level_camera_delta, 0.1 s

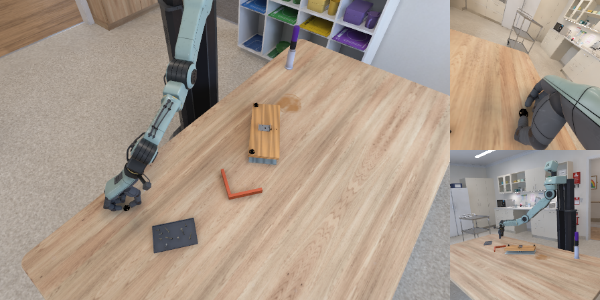R -363 940 489, 5 99 -13, -96 1 -26, 13, tips 22 33 129, 23 79 131, 8 52 89, -13 49 80. Base. Camera 945, 0 78 63, 100 0 0

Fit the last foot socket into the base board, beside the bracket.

R500509500500500500500t500500500i500500500m500500499r500500500 B500500500
